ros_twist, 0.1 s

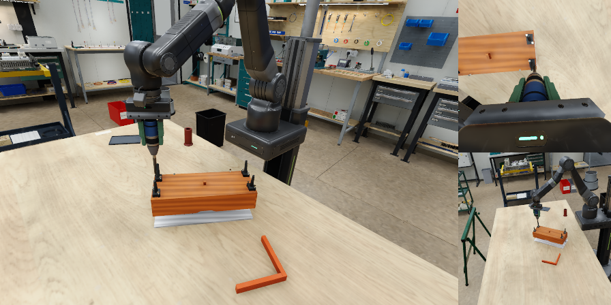R 576 -8 247, 0 1 -100, 83 -55 0, 37. Base. Camera 857 570 552, -64 -61 -48, -71 70 7

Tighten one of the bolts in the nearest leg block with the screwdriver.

twist: {linear: {x: 0.000, y: 0.000, z: 0.000}, angular: {x: 0.00, y: 0.00, z: 0.00}}
gripper: {position: 0.027}
cmd_vel: {linear: {x: 0.000, y: 0.000}, angular: {z: 0.00}}
